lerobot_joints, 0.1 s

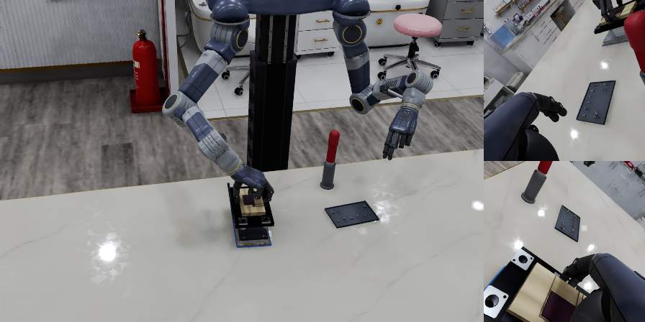R joints 47 55 -64 66 83 -85 -75, 524 -221 106, 1 0 -100, 10 100 0, 66, tips 15 7 124, 24 87 126, 6 87 125, -10 43 56, -22 42 51. L joints 80 22 -53 111 59 -92 -45, 422 270 162, 13 -11 -98, -75 64 -17, 88, tips 15 5 125, 23 -98 125, 6 -98 125, -10 -40 66, -21 -39 59. Torso joints 592. Base. Camera 1796 -531 1149, -80 18 -57, 20 98 2
{"right_j1.pos": 46.6, "right_j2.pos": 54.5, "right_j3.pos": -63.6, "right_j4.pos": 66.3, "right_j5.pos": 82.6, "right_j6.pos": -85.5, "right_j7.pos": -75.4, "right_grip.pos": 68, "right_thumb_x.pos": 14.8, "right_thumb_y.pos": 6.6, "right_thumb_z.pos": 124.5, "right_index_x.pos": 24.1, "right_index_y.pos": 87.4, "right_index_z.pos": 125.6, "right_middle_x.pos": 6.1, "right_middle_y.pos": 86.9, "right_middle_z.pos": 125.5, "right_ring_x.pos": -10.0, "right_ring_y.pos": 42.6, "right_ring_z.pos": 56.0, "right_little_x.pos": -21.8, "right_little_y.pos": 41.9, "right_little_z.pos": 51.1, "left_j1.pos": 79.6, "left_j2.pos": 21.9, "left_j3.pos": -53.0, "left_j4.pos": 110.9, "left_j5.pos": 58.7, "left_j6.pos": -92.0, "left_j7.pos": -45.3, "left_grip.pos": 91, "left_thumb_x.pos": 15.0, "left_thumb_y.pos": 4.6, "left_thumb_z.pos": 124.6, "left_index_x.pos": 23.5, "left_index_y.pos": -98.2, "left_index_z.pos": 125.4, "left_middle_x.pos": 6.2, "left_middle_y.pos": -98.2, "left_middle_z.pos": 125.3, "left_ring_x.pos": -9.9, "left_ring_y.pos": -40.3, "left_ring_z.pos": 65.9, "left_little_x.pos": -21.3, "left_little_y.pos": -39.4, "left_little_z.pos": 59.3, "t1.pos": 591.7, "forward.pos": 0.0, "left.pos": 0.0, "turn_left.pos": 0.0}

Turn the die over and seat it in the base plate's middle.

{"right_j1.pos": 46.2, "right_j2.pos": 54.6, "right_j3.pos": -63.7, "right_j4.pos": 66.1, "right_j5.pos": 82.3, "right_j6.pos": -85.4, "right_j7.pos": -74.7, "right_grip.pos": 53, "right_thumb_x.pos": 15.7, "right_thumb_y.pos": 24.7, "right_thumb_z.pos": 123.5, "right_index_x.pos": 23.8, "right_index_y.pos": 79.4, "right_index_z.pos": 125.6, "right_middle_x.pos": 6.3, "right_middle_y.pos": 76.8, "right_middle_z.pos": 124.1, "right_ring_x.pos": -10.1, "right_ring_y.pos": 42.9, "right_ring_z.pos": 55.8, "right_little_x.pos": -21.3, "right_little_y.pos": 41.5, "right_little_z.pos": 51.2, "left_j1.pos": 79.6, "left_j2.pos": 21.9, "left_j3.pos": -53.0, "left_j4.pos": 110.9, "left_j5.pos": 58.7, "left_j6.pos": -92.0, "left_j7.pos": -45.3, "left_grip.pos": 92, "left_thumb_x.pos": 15.1, "left_thumb_y.pos": 4.6, "left_thumb_z.pos": 124.5, "left_index_x.pos": 23.4, "left_index_y.pos": -99.2, "left_index_z.pos": 125.3, "left_middle_x.pos": 6.2, "left_middle_y.pos": -98.1, "left_middle_z.pos": 125.4, "left_ring_x.pos": -10.0, "left_ring_y.pos": -40.3, "left_ring_z.pos": 65.3, "left_little_x.pos": -20.6, "left_little_y.pos": -39.5, "left_little_z.pos": 59.5, "t1.pos": 591.7, "forward.pos": 0.0, "left.pos": -0.1, "turn_left.pos": 0.0}
